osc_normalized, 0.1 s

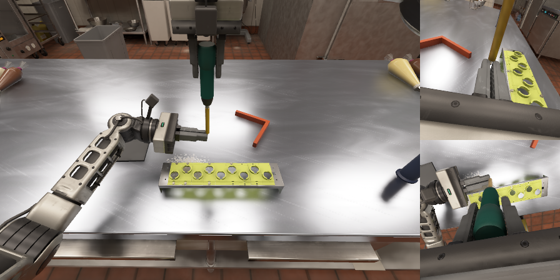R 485 7 276, 3 0 -100, 0 -100 0, 34. L 484 19 96, 0 -99 -13, -100 0 0, 3. Base. Head 0 45. Camera 122 0 441, 71 0 -71, 0 -100 0

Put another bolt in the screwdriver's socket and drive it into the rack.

[0.002, -0.001, 0.012, 0.000, 0.000, 0.000, 0.55, 0.000, -0.003, 0.000, 0.000, 0.000, 0.000, 0.92, 0.000, 0.000, 0.000, 0.000, 0.000]
